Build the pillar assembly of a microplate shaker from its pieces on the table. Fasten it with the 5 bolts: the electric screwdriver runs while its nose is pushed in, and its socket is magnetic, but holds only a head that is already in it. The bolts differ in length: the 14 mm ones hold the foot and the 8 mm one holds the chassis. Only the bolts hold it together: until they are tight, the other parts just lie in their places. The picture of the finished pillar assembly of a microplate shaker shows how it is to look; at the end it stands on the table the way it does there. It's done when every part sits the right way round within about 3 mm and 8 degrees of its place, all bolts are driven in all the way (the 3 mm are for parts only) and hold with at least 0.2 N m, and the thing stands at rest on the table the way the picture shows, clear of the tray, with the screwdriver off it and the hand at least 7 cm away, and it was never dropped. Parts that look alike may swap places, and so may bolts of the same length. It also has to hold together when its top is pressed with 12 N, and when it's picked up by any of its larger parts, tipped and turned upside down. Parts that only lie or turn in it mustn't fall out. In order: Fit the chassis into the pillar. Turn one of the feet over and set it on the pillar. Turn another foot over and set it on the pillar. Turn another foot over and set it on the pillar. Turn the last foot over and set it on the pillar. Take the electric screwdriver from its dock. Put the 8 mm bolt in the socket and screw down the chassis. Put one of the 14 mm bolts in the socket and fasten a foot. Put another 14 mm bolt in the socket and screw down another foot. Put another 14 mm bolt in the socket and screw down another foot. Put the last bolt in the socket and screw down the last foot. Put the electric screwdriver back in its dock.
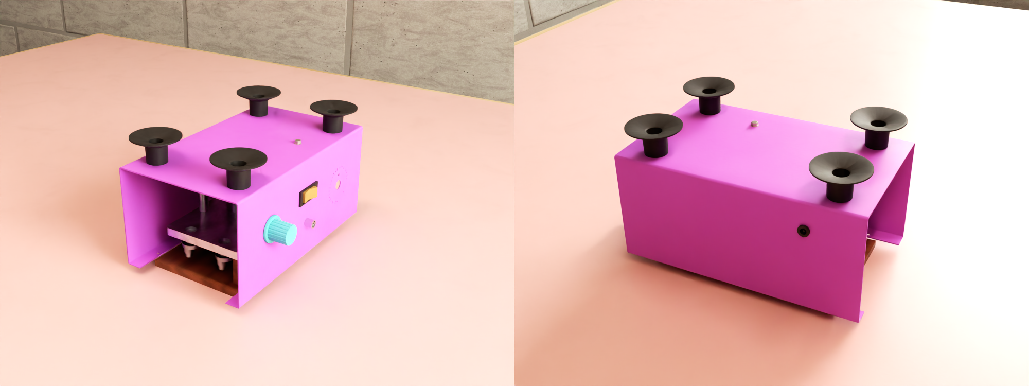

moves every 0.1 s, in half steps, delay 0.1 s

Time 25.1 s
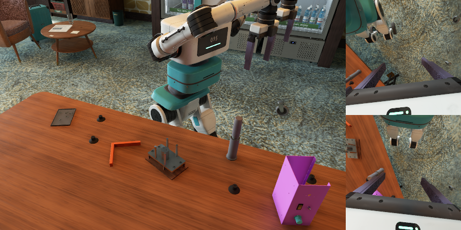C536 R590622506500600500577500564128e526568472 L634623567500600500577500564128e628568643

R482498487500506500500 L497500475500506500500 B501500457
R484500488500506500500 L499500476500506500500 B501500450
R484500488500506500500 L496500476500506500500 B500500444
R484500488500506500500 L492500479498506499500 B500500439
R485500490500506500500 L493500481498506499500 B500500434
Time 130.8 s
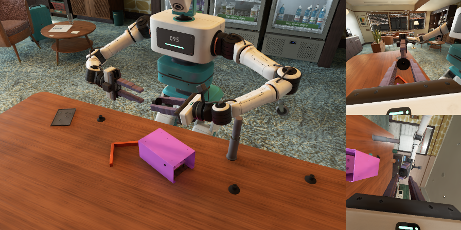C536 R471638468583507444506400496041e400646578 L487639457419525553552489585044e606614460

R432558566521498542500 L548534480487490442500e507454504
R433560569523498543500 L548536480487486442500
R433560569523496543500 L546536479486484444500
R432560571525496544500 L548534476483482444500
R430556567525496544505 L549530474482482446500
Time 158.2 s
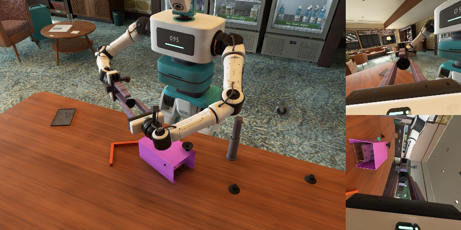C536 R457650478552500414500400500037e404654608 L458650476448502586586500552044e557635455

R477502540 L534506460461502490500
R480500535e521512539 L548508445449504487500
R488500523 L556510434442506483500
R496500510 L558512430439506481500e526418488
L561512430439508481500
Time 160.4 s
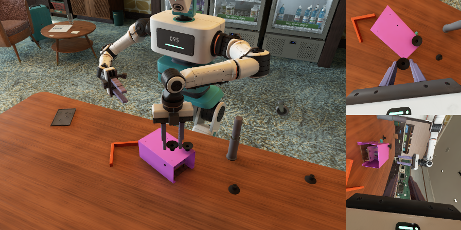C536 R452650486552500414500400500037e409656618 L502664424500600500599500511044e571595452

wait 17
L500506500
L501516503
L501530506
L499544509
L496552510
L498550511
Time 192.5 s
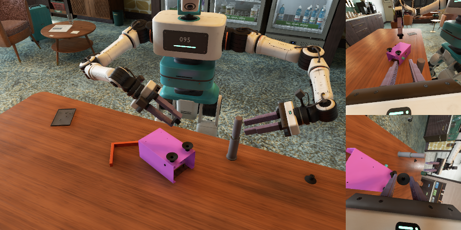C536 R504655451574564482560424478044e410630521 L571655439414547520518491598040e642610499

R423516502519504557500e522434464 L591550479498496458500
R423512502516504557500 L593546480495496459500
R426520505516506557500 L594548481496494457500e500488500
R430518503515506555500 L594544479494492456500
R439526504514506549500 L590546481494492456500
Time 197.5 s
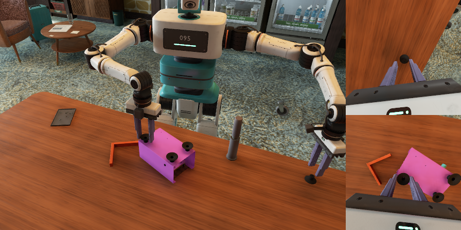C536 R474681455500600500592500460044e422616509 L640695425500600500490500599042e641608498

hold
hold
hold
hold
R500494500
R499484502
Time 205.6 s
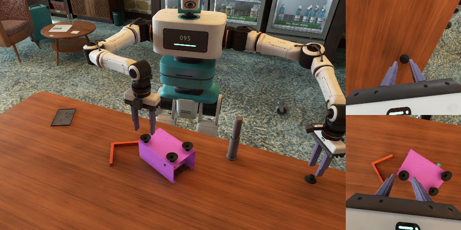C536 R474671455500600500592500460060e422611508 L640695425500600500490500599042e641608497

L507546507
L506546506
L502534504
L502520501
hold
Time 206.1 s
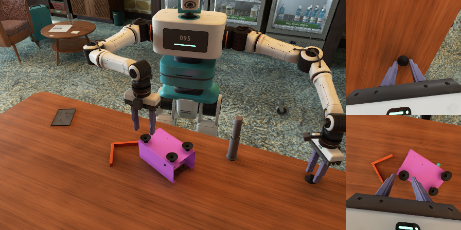C536 R474671455500600500592500460060e422611508 L641706426500600500490500599042e640612496

hold
L500500500498498499471
L500500500
L500500500500500500500
hold
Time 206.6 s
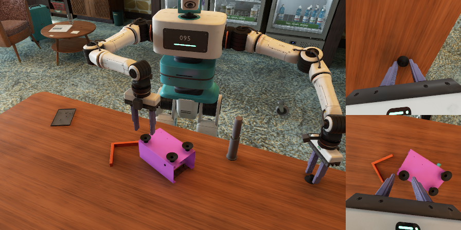C536 R474671455500600500592500460060e422611508 L641707426500600499489501599042e640612497

hold
hold
hold
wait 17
R503498499499500497505 L500496500
R510492499497500489500 L498488499
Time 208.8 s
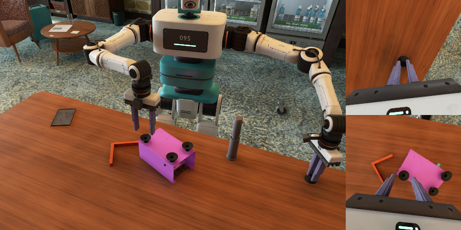C536 R474671455500600500592500460060e422611508 L641707426500600500489500599019e640612497

R522484499494498480504 L497474501501500503500
R538474500491496466500 L494450501502502508500
R550464499488494452500 L490428501503504514500
R558458498485494445500 L482412503505506522500
R559456499482494442503 L472404506508506529500
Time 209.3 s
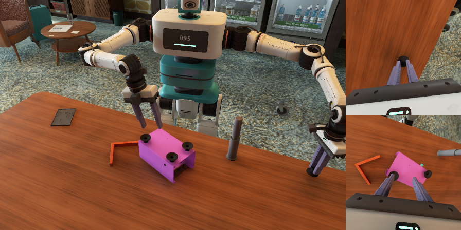C536 R483664455530595492588469464064e415614513 L640694426492600501491498600019e642609498

R559452499482494442500 L462402507509506531500
R558450498482494442504 L451404510508508533500
R558448498481494441500 L444408514506508532500
R558448498481496441500 L437414517506506532500
R558446498481496441500 L432418519508506533500e496482495
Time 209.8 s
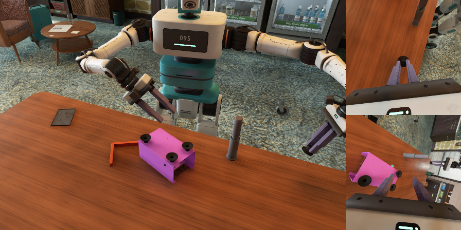C536 R499650455576563481559422478068e407628525 L628668429464593508499491600019e642605498

R554446496480496442500 L426424517508508533500
R553450495480498442500 L418432517505508534500
R551456494482498446500 L413442519505506534500
R551464494484498454500 L407448520505504534500
R546476494488500466500 L403454519505504534500
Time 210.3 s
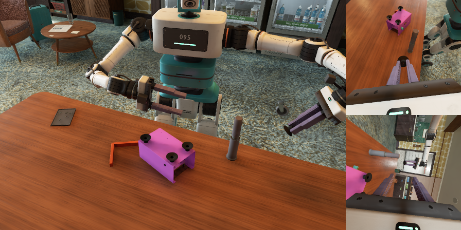C536 R514637453596513477512401495068e412647532 L606649434438577515509488599019e642603498

R534488495493500481500 L400460520502506534500
R521496497 L399464522502504534500
L399466522502504534500
L401470523502504534500e504506505
Re496504500 L398474523502504534500
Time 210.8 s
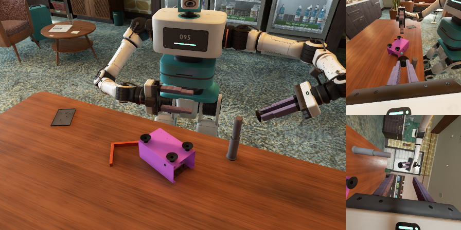C536 R520634452597500477500400500068e420655531 L578638440419554520517490598019e643605501

L396480522502502534500e502512501
L393484520502502534500
L393486520501500536500
L395496521502500534500
L401502518502500534500
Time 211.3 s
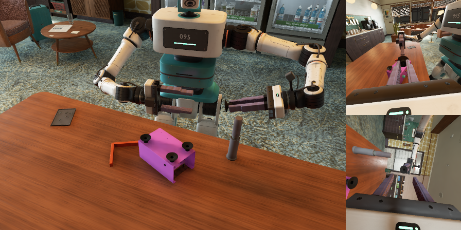C536 R520635453597500477500400500068e420655532 L550633446406526523522494597019e643609500

L407510517500500533500e478526475
L419514513501500529500
L443512509499500521500
L465510507500498512500
L485504505501498506500
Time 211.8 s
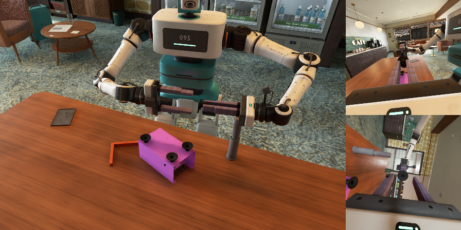C536 R520635452597500477500400500068e420656531 L529635449403501524524500597019e637616493

hold
hold
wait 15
R504502498
R510502495
R520502491
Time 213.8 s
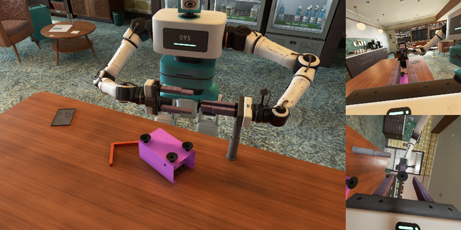C536 R520635452597500477500400500068e420656531 L528636450403500523523500597019e637617493

R525502490
R526500493
R522498495
R517500496
R512500496
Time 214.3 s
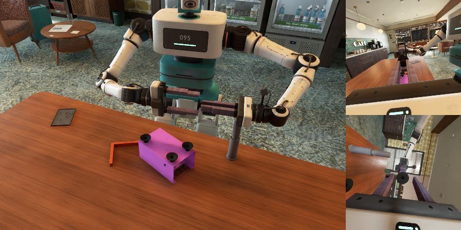C536 R526635450597500477500400500068e424656528 L528636450403500523523500597019e637617493

hold
hold
R500500500500500500471
hold
hold
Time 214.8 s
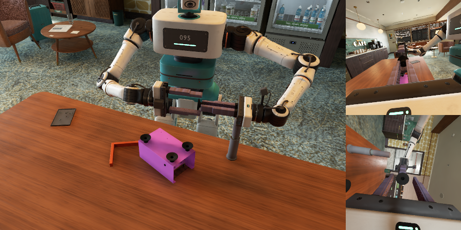C536 R528635450597500477500400500068e425656527 L528636450403500523523500597019e637617493

hold
hold
R500498500
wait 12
L500504500
hold
hold
hold
hold
hold
hold
L500504500498500499517
hold
hold
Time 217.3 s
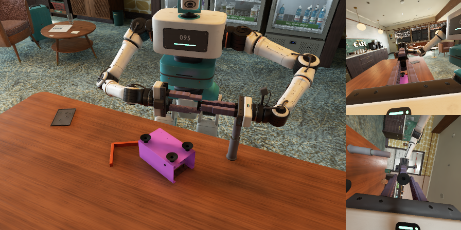C536 R528635450597500477500400500044e425656527 L528635450403500523523500597019e636618493

hold
hold
hold
L506498499
R497504501501500503500 L514498497
R490510505500500514500 L528498494
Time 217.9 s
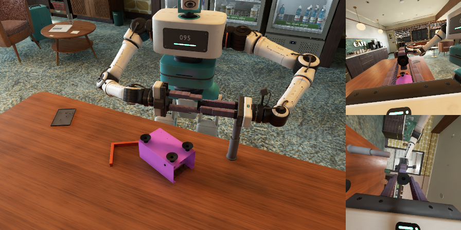C536 R528635450597500477500400500044e425656527 L529636450403500524524500597036e637618493

R479516511501500529500 L541500491
R471524517501498543500 L544500490
R460530522502496553500 L535498493
R452536524502494560500 L522498495
R447538524503494563500 L508500498
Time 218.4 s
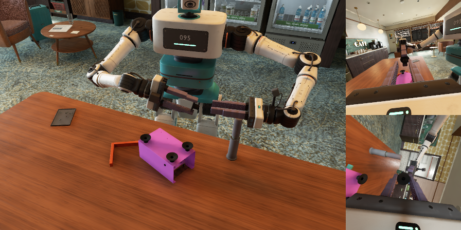C536 R522640453593529478530405500044e415642525 L538636448403500523523500597036e639617496

R447538524505492564500
R446540525505492564500
R445538527506490563500
R446534525508488562500
R447534524510488563500
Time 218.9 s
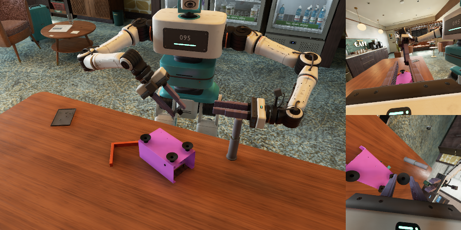C536 R507651460562577485578437501044e412621518 L539636448403500523523500597036e639617496

R447536524510488563500
R450538523511488559500
R456540517509488553500
R468536510508490543500
R481526504505494527500
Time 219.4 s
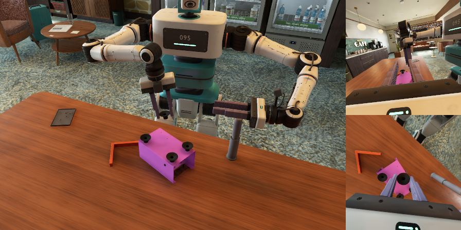C536 R493661466513599497599488508044e423608508 L539636448403500523523500597036e639617496

R491516504503498511500
R496506502502498504500
hold
R500500500500500500500
hold
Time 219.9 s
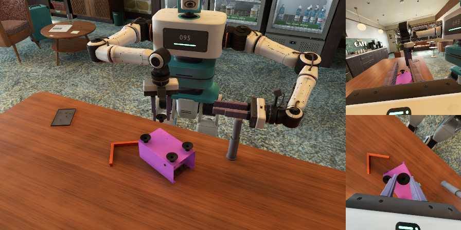C536 R490664467499600501599501511044e427606505 L539636447403500523523500597036e639617496

hold
hold
hold
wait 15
R500504500
R499512502
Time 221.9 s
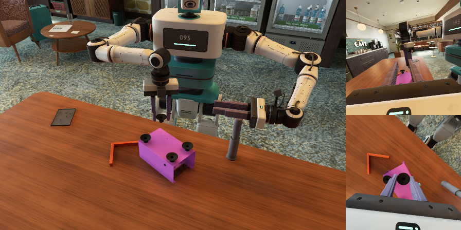C536 R490665467500600500599500511044e427606505 L539636447403500523523500597036e639617496

R499524506e493504503
R500540512
R501548513
R498550511
R497544508
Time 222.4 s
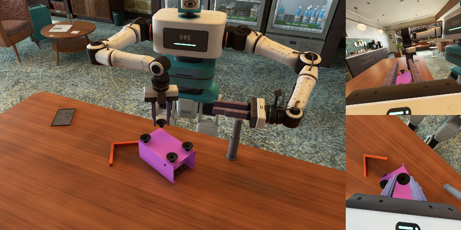C536 R490674469499600501599500511044e426610506 L539636447403500523523500597036e639617496

R498532503
R500520500
R498510499
R498504499500500500516
hold
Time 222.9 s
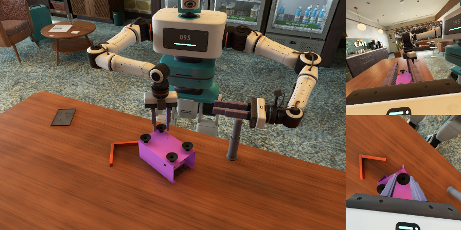C536 R490680470500600501599500511044e425613507 L539636447403500523523500597036e639617496

R500500500
hold
hold
hold
R500498500
R502488501
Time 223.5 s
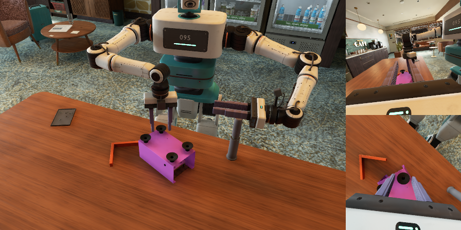C536 R490680470500600501599500511060e425614507 L539636447403500523523500597036e639617496

R500474500
R498462499
R498458499
R499466502
R499478502
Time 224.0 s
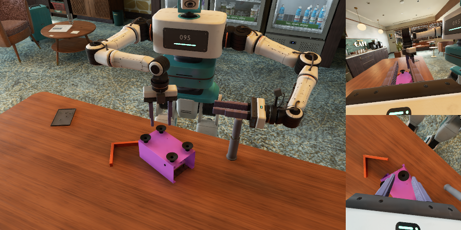C536 R490672470500600500599500511060e425610507 L539636448403500523523500597036e639617496

hold
hold
hold
hold
R500500500
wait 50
L500500500500500500506
L503502499503500495500
L506504501506500487511
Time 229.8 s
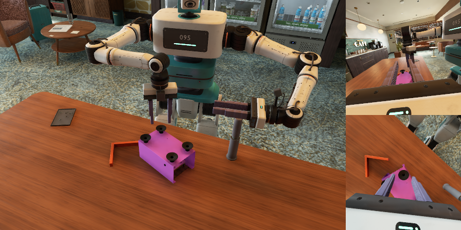C536 R489670470500600501599500511060e425609507 L539636447403500524524500597036e639617496

L513508506510498473500
L518510509514496459516
L523514512517494450500
L526516514518490445506
L530516512517488442500
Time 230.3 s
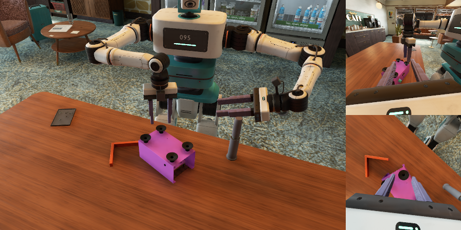C536 R489670470500600501599500511060e425609507 L544638450407530522517481597059e642610500

L533514511517486442505
L533514511516482444500
L533512511513478445500
L533512511511476445500e495466497
L532516513511476445500
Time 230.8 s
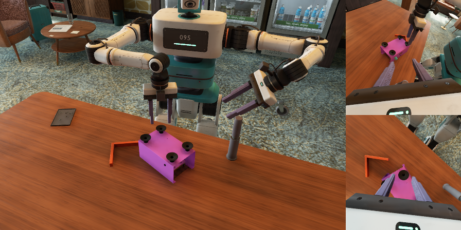C536 R489670470500600501599500511060e425609507 L552642453431571515485466593064e644603502

L535516512508474446500
L535516512505470447505
L535516512502468447500
L533516511500468448500e473464479
L530518509496470453500
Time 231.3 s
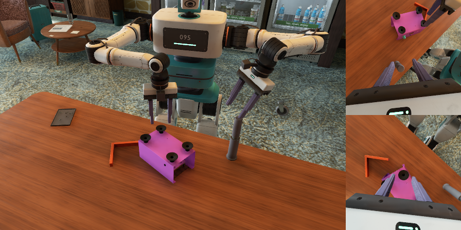C536 R489670470499600501599500511060e425608507 L562646456471595506446479582066e641594499

L526518507496472457497
L518516504496480469500
L511514502497488482500
L506510501499494490500
hold
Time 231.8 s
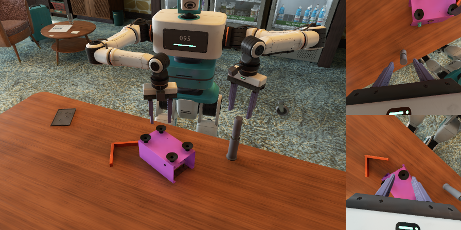C536 R489670470500600501599500511060e425609506 L567651457499600499428500569066e634588493

hold
hold
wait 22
L500506500
L499514502
L501530503
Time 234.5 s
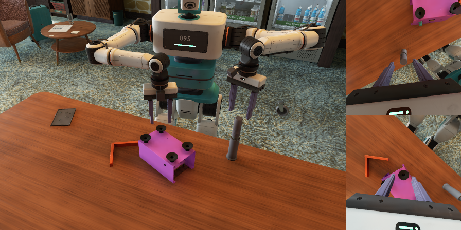C536 R489670470500600501599500511060e425609506 L567651457500600499428501569066e633588493

L502544504
L501556503
L499562502e502514497
L500556500
L500546500
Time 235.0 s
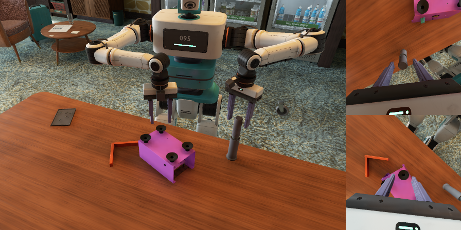C536 R489670470500600501599500511060e425609507 L567664458500600500428500569066e634592492

L500532500
L500518500
L500508500
hold
L500500500
